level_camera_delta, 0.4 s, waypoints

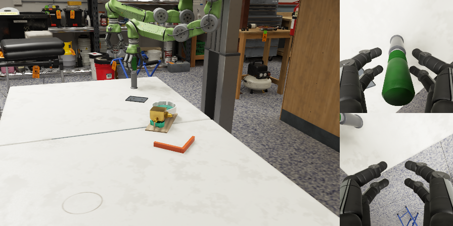R -355 356 2079, 1 100 0, -99 1 15, 30, tips 18 -23 147, 18 23 146, -18 23 146, -18 -23 146. L -214 459 1938, 0 100 0, 63 0 78, 52, tips 18 35 146, 18 -33 146, -18 -33 146, -18 34 146. Base. Camera 1355, 1 37 93, 100 -3 0

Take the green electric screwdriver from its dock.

R500500500500500500501t500501500i500500500m500500500r500500500 L500500500500500500487t500492500i500508500m500506500r500492501 B500500500
